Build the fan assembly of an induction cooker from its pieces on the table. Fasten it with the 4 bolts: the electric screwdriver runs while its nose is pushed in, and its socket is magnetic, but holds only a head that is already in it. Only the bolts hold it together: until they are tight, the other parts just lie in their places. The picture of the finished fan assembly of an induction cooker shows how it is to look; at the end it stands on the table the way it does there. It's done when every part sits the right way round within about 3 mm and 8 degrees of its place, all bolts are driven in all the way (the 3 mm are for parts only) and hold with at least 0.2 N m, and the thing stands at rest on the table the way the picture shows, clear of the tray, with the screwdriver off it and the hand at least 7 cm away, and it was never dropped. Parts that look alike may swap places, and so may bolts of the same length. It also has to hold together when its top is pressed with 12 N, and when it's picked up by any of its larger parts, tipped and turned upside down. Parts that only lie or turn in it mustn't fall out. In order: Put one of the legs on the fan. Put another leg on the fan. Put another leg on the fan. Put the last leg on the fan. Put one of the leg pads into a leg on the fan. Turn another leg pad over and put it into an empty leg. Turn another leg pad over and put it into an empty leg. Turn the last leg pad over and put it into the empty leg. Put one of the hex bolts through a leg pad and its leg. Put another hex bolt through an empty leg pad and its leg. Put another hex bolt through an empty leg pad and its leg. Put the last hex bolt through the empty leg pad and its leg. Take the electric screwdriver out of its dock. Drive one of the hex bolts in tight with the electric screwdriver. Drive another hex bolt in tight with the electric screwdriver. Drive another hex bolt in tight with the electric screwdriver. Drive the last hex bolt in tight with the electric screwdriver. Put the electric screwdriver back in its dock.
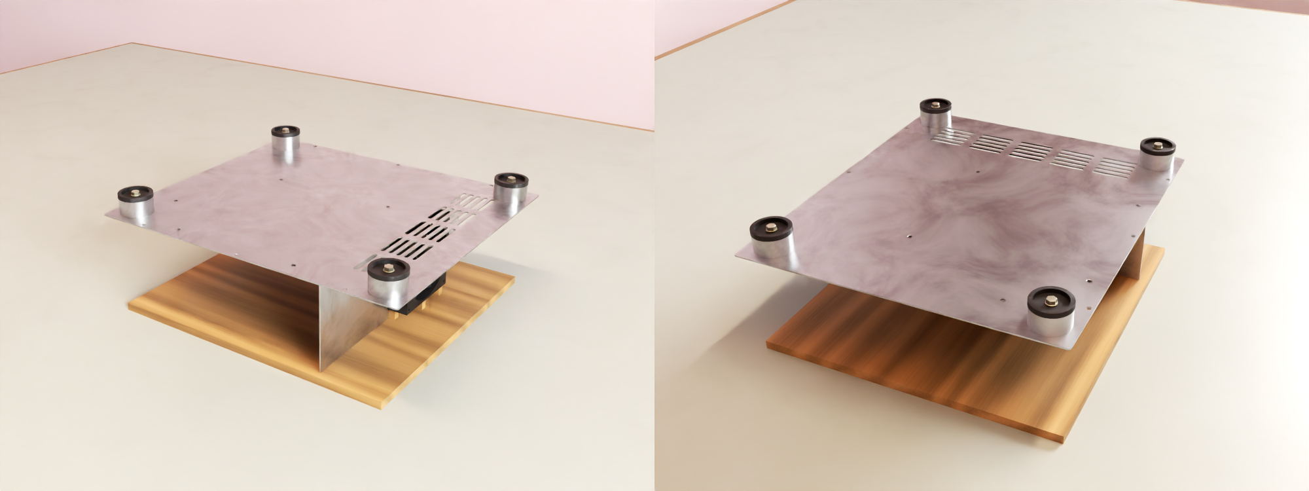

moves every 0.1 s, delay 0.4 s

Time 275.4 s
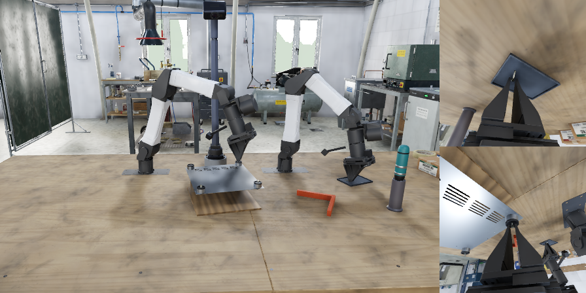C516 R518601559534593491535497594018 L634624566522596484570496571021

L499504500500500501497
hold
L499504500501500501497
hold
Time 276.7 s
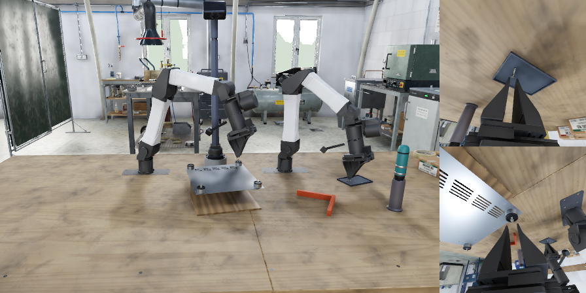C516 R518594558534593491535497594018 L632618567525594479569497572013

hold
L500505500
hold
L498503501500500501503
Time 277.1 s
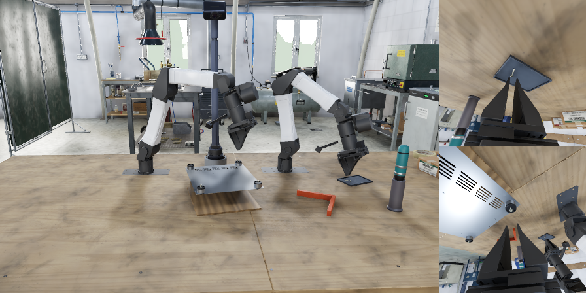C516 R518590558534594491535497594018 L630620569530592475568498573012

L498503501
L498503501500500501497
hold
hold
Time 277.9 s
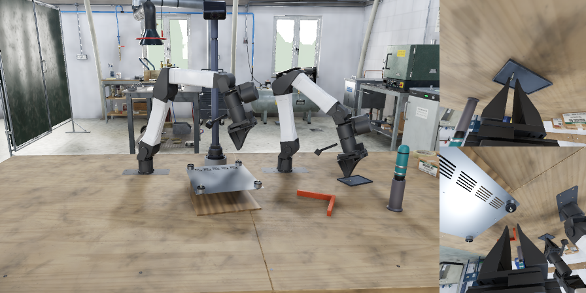C516 R518590558534594491535497594018 L631621569531592474568498573012

hold
L498503501500500501497
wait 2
L498505500
L498509500500499501500
L498511501
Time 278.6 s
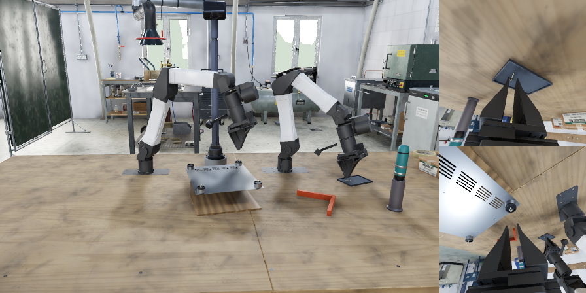C516 R518590558534594491535497594018 L631621569531592474568498573012

L499510501500499501503
L499508500
L499506500500500501496
hold
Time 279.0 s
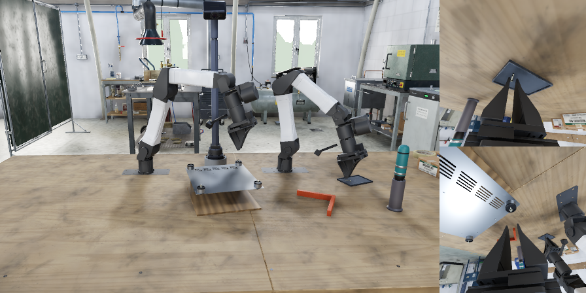C516 R518590558534594491535497594018 L630622569531592474568498573012

L498505500500500501497
hold
L498505501500499501497
hold
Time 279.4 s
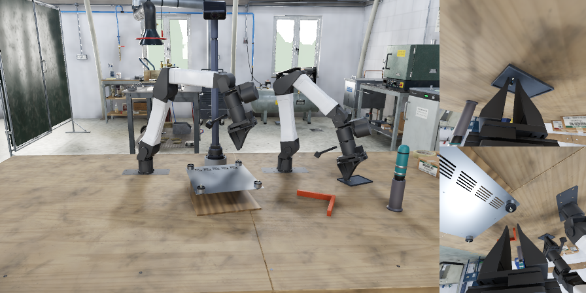C516 R518590558534594491535497594018 L631623569531592474568498574009

hold
hold
hold
hold
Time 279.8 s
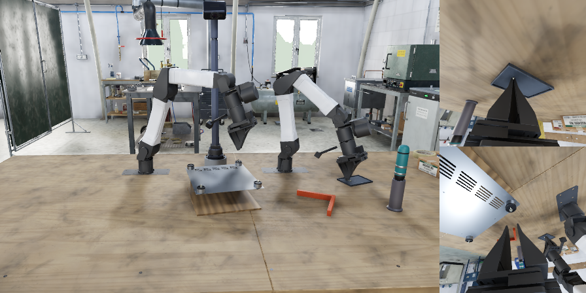C516 R518590558534594491535497594018 L631623568532591474568498574001

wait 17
R502501500502498499500 L497496499500500501500
R505500501505495498505 L498483497499501500500
R510499502508492496500 L493470492498504499500
R513498502510491494500 L486463486495509498500
R515496501511490492500 L474462482493514498500
R516494501512488490500 L462464483493517499500
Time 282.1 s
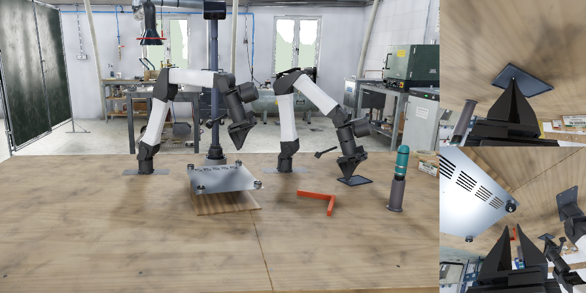C516 R518590558535593493533495594018 L630623568531592474568498573001

R516492500512488489500 L454466486493518501500
R515491501512488488500 L450467490493519501500
R514490500511488488500 L450469494493519501500
R514489499511488487500 L450471498492520502500
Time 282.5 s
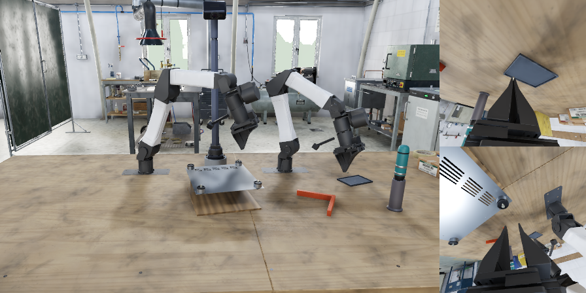C516 R523588560543590510520479596023 L622611564528590466576501564001

R514488497510489486500 L453474498493520502500
R513487496510490485500 L458477496493520502500
R512485495510490484500 L462478495493520502500
R511484495509490483500 L464478496493519503500
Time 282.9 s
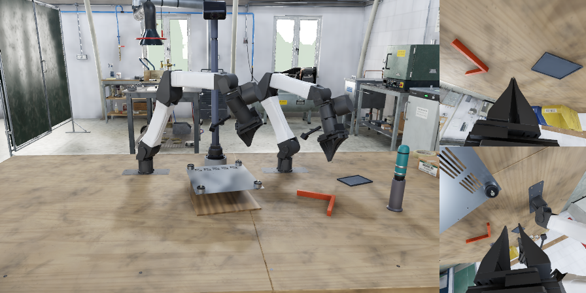C516 R528584560553579531500463593023 L603599561515587452590508543001

R510483494509491483500 L464477498493520503500
R509482493508492482500 L464477501493520503500
R507482491508493482500 L464478504493520503500
R506482491507493482500 L463479507493520503500
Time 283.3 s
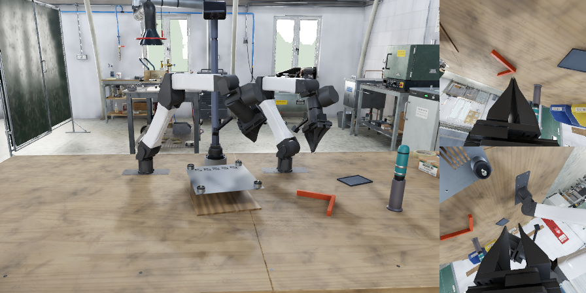C516 R532579560561564547481454587023 L589592560501583444597514521001

R506482493505494483500 L464480509493519504500
R506483497503496485500 L466482509493519504500
R506491501502498490500 L468486506494520504500
R507499505 L471491502494520504500
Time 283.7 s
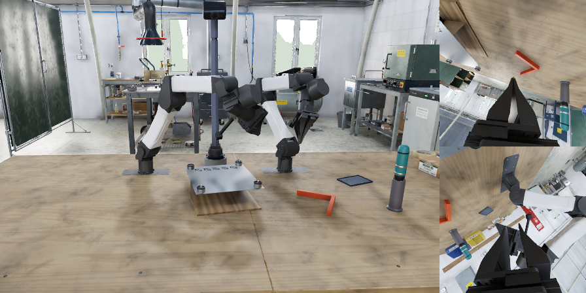C516 R535571557568541561458452577023 L574583560480577439598519491001

R506501507 L473494499495519505500
R505499510 L473494498494519505500
R502497509 L475496500495518505500
L477497502496517504500
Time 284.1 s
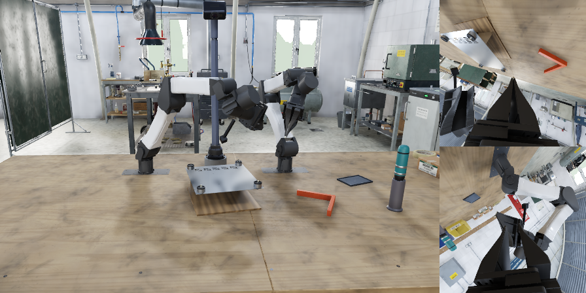C516 R538568557570527566447456573023 L561578563460570441591523466001

L481498502497514503500
L484498502498512503500
R499497502 L488498502498509503500
L489498502498508503500
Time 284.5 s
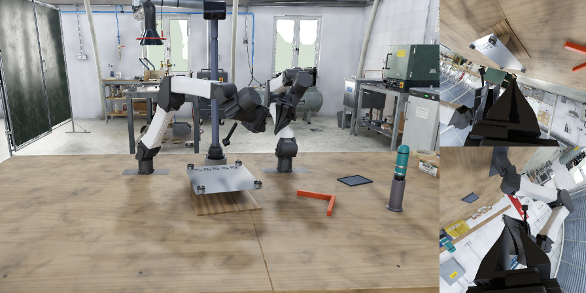C516 R540569559570526566447457573023 L551576563443563448579525444001

L492499501
hold
hold
hold
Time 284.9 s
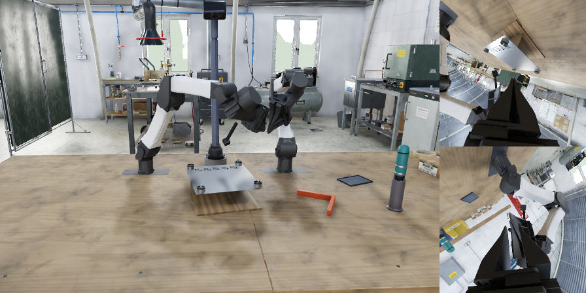C516 R540569559570526567447457573023 L546574564434560455569526433001

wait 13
R500498503
R504502504500499500500
R506505505500498501494
R507507505501498501500
R507507504
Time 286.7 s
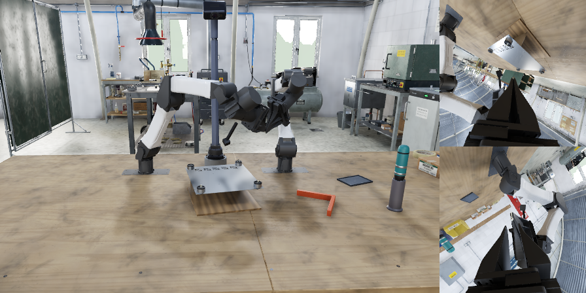C516 R540569559570526567447457573023 L545574564432559456567526431001

R506508504501499501500 L499501500500501500500
R504510504501498502500
R503510504
hold
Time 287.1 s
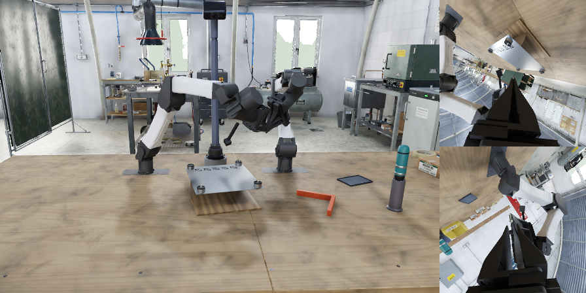C516 R541570561569526568446456572017 L545574564432559456567526431001

R502504502
R502505501
hold
hold
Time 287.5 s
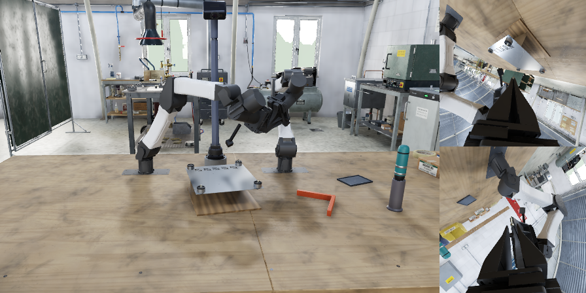C516 R542571562567526569445456571017 L545574564432559456567526431001

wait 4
R501504501
R500503502501499500500
R500503502501499500493
hold
hold
R500503502501499500497
hold
R500502502501499500497
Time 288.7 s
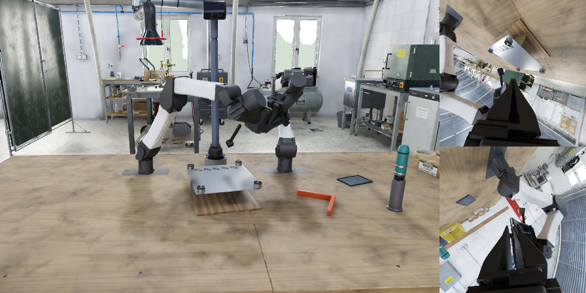C516 R542571562567526569444456571010 L545574564432559456567526431001

hold
hold
hold
hold
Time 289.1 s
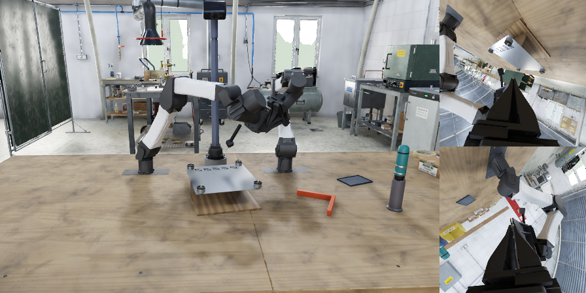C516 R542571562567526569444456571006 L545574564432559456567526431001

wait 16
L499501500500501500515
hold
hold
hold
R500502501 L500500500
R498500497 L504498502
R496497494500500501500 L508495505500500500500
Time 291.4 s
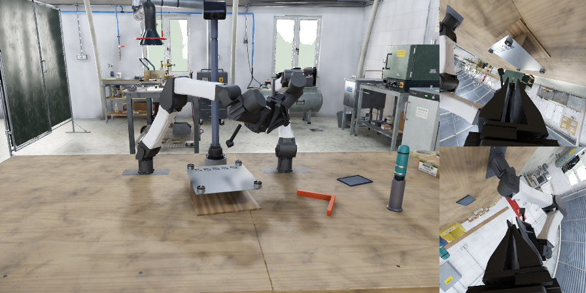C516 R542571562567526569444456571006 L545574564432559457567526431016

R492497490499502503500 L514493502499498499500
R488498487498504506500 L518493495499495498504
R482500488497507510500 L525499479500490497500
R478501491495510513500 L531504466501485495505
R476504493494511514500 L536510459501483494500
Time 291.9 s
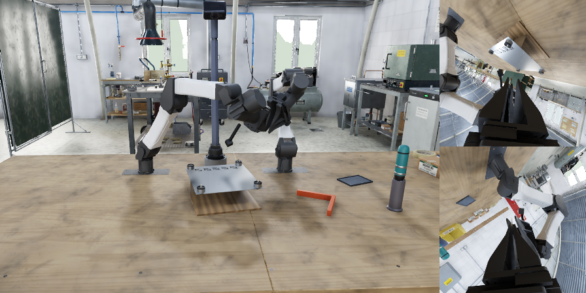C516 R540570560567527569446455571006 L548574565433560456568526431016

R475505493494511514500 L539512458501481493505
R474505493494512514500 L541513458501481494500
R471506494495513515500 L543514460502480495504
R469507495495513515500 L544515464502480495500
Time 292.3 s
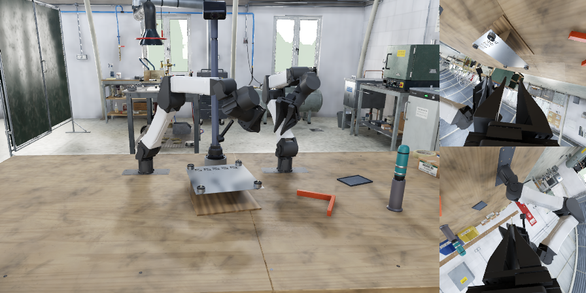C516 R533572556569541559462452579006 L559575554445564446580522445025

R469508495495513515500 L544514468501480495505
R468509495496513515500 L546515470500480495500
R467510495496514515500 L548515473500479495505
R466510496496514514500 L548517476501479496500
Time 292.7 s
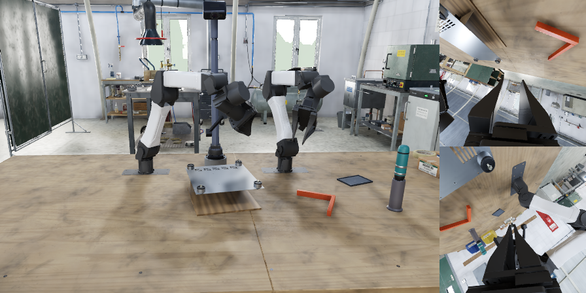C516 R524575553568558544484453587006 L575580539466568435593515467034

R465509496495514514500 L548517478500480496504
R465508496494515513500 L549517481500480496500
R465509496494515513500 L550516485499480497508
R464509497495515513500 L550516488499479497500
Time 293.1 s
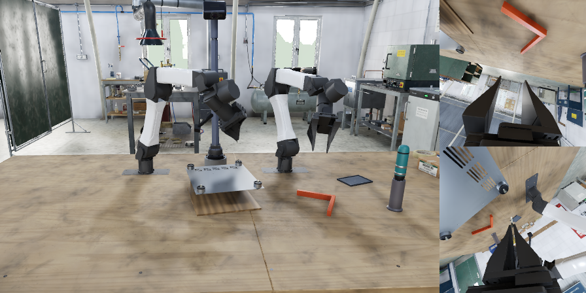C516 R513579551562573529508458590006 L593584527489569429599508493044

R464509497494515512500 L550516490499479497500
R462510498494515512500 L549517492498480497500
R462510498494515512500 L548517495498481497506
R463509498494515511500 L544515498498482498500
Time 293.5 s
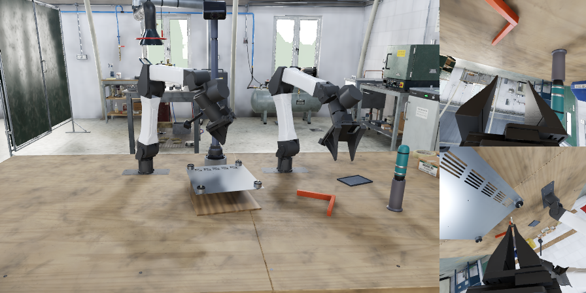C516 R500583549552584511532468589006 L611589521512567427598503519056

R464509499494515510500 L539513499498484498500
R467509500494514509500 L534509497498487498500
R471509500494512508500 L529504494497490498500
R479511500495509506500 L521501490498494498500
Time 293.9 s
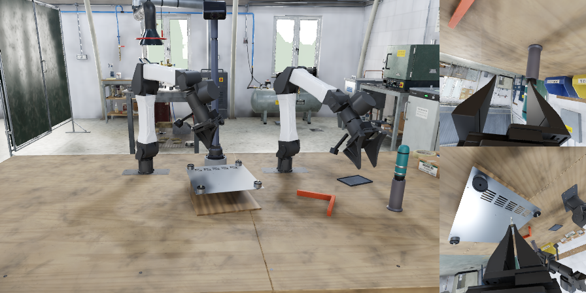C516 R486587548539592495552482583006 L629594518533564430591500542062

R486513500497506504500 L515498488
R492514500 L510497490498498499500
R496513500499502500500
R498509500
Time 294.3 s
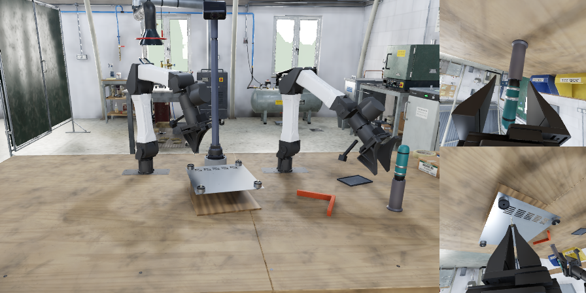C516 R475591548527595483566495575006 L639597516542562434585499553062

L504498498
hold
hold
hold
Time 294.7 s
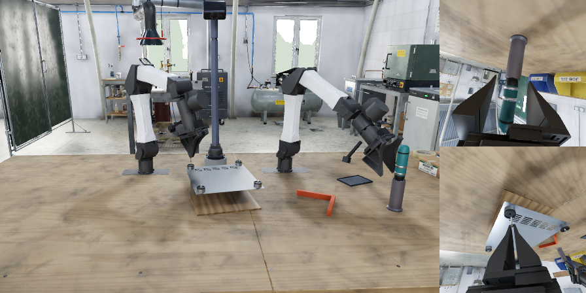C516 R474596548525595482568496574006 L641597514543561434584499554062

L503498497
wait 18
L505498495499499500495
L508498490
L511498485500500499496
L512498485500501500500
L511498485500501500495
L508499486500501501500
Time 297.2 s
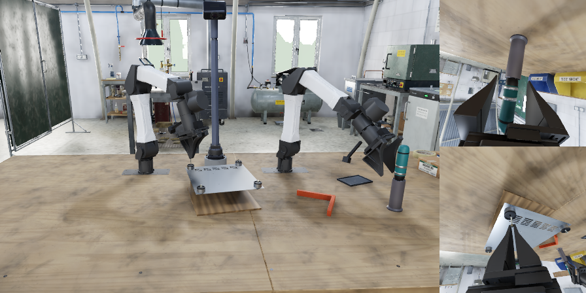C516 R474596548525595482568496574006 L642597513543561434584500554057

L507501490500501501496
L504502492
hold
L502501497
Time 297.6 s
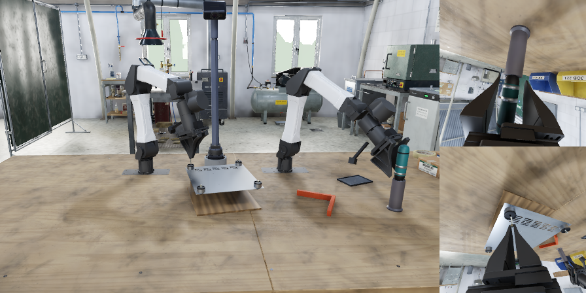C516 R474596548525595482568496574006 L646596508543560433584500554048

hold
L501500498501500501460
L500501499501500501460
L501501499500500500490
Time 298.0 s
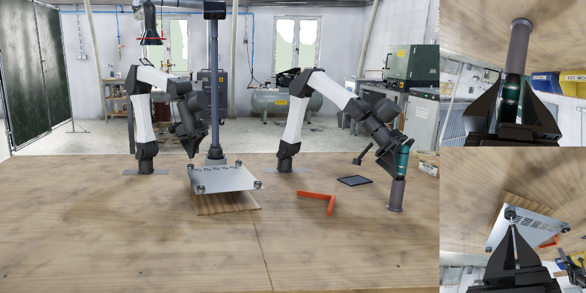C516 R474596548525595482568496574006 L647596506543560433584500553044

L501501499500500500490
L500501499500500500490
hold
L501501499
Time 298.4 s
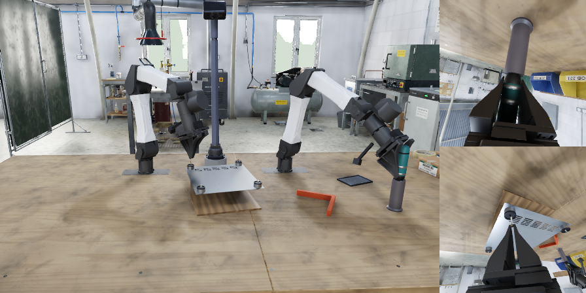C516 R474596548525595482568496574006 L647596506542561433584500554033

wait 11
R499500499499500500500
R499502499499497501500
R499503499499496501500
R499504499
R499505499
R499505500
R499504500
R499504499
R500504500
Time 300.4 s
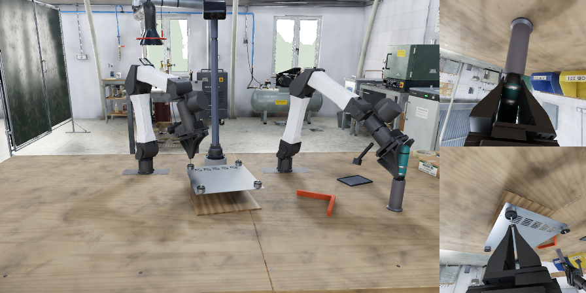C516 R474597548525595482565497576006 L647596506542561433584500554033

R500504500
R499504499
R499504500
R499504500
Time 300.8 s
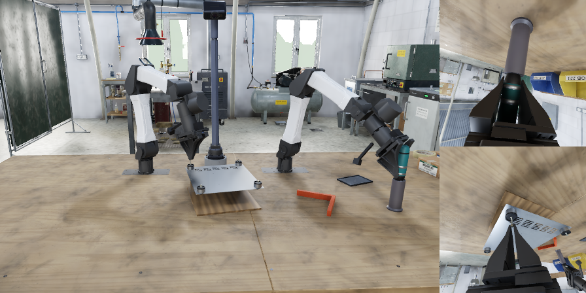C516 R474598548525595482565497576006 L647596506542561433584500554033

hold
hold
hold
hold
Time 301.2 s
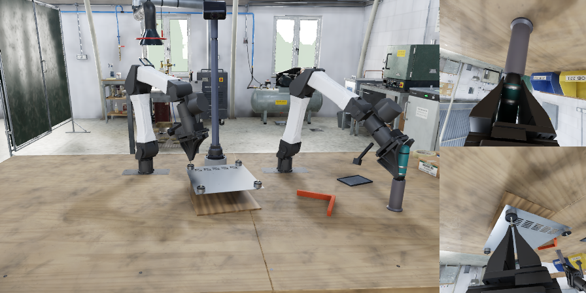C516 R474598548525595481565497576006 L647596506542561433584500554033

hold
hold
hold
hold
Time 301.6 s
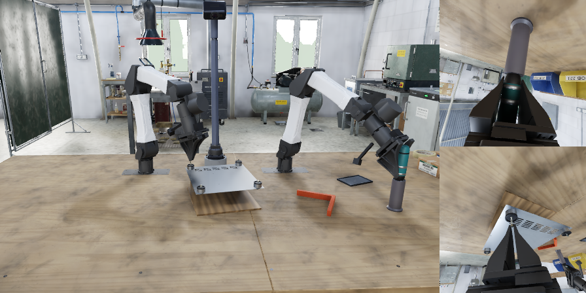C516 R474598548525595481565497576006 L647596506542561433584500554033

hold
hold
hold
hold
R499505500
hold
R499506500
R499507500
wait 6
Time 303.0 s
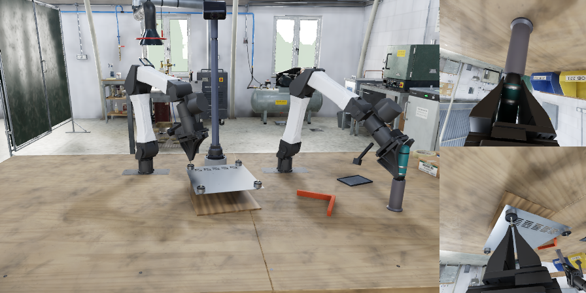C516 R474598548526595481565497576006 L647596506542561433584500554033

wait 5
R499506500
R500501500
R500495499500500500500
R500491499
R502491498
R501495497
R501500499
R500503500
hold
